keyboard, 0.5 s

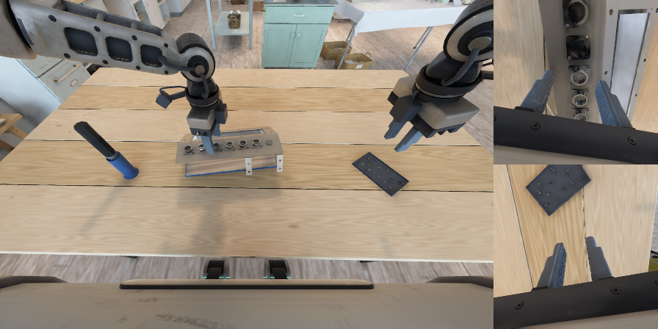R 334 273 258, 21 98 3, 13 0 -99, 28. L -92 342 320, 0 100 0, 15 0 99, 56. Base. Head 0 55. Camera 486, 0 82 57, 100 0 0

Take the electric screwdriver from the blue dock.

L> a61 r37 s57 e13 x1
